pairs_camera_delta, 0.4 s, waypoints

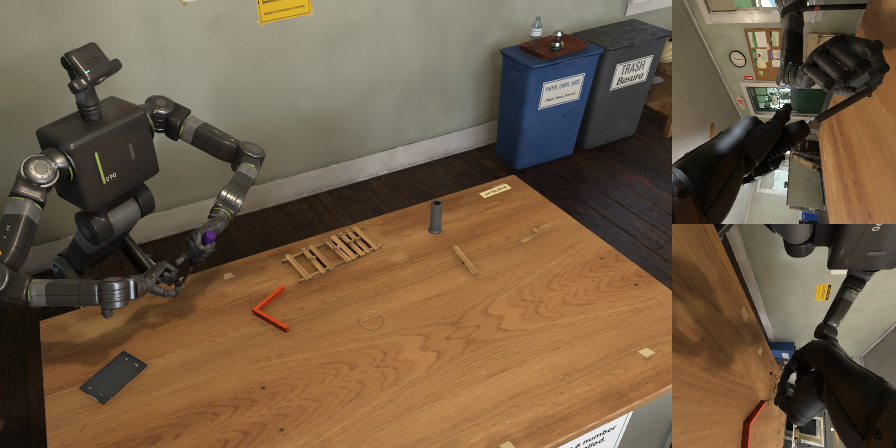R -437 180 1681, 77 36 53, -17 -69 71, 0, tips 18 40 107, 19 52 108, 6 45 63, -10 43 56, -22 42 51. L -345 116 1565, 25 90 -36, 82 0 58, 0, tips 64 -96 79, 21 -30 74, 5 -27 63, -11 -25 60, -29 -45 74. Base. Camera 2001, -5 -80 -59

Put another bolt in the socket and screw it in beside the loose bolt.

R: position x=+0 y=-2 z=+0 rotation rx=+6.3 ry=-8.9 rz=-7.3 thumb thumb_x=+2 thumb_y=+15 thumb_z=-8 index index_x=+4 index_y=-18 index_z=-16 ring ring_x=+0 ring_y=+0 ring_z=+0 little little_x=+0 little_y=+0 little_z=+0 | L: position x=-10 y=-1 z=-7 rotation rx=-6.4 ry=+8.6 rz=+7.0 thumb thumb_x=+0 thumb_y=+0 thumb_z=+1 index index_x=+0 index_y=+0 index_z=-3 middle middle_x=+0 middle_y=-2 middle_z=-1 ring ring_x=+0 ring_y=-2 ring_z=-2 little little_x=+0 little_y=+0 little_z=+0 | base forward=+0 left=+0 turn_left=+0.0
